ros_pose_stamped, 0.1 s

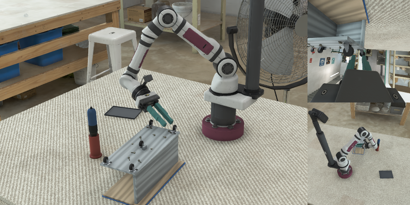R 311 -54 158, 21 89 -40, -97 23 0, 20. Camera 1475 824 887, -71 -57 -41, -61 79 -3
pose: {position: {x: 0.3109, y: -0.0536, z: 0.1581}, orientation: {x: -0.519, y: 0.655, z: 0.340, w: 0.431}}
gripper: {position: 0.0202}

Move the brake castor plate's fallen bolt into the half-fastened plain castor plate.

pose: {position: {x: 0.3123, y: -0.0519, z: 0.1546}, orientation: {x: -0.522, y: 0.653, z: 0.342, w: 0.429}}
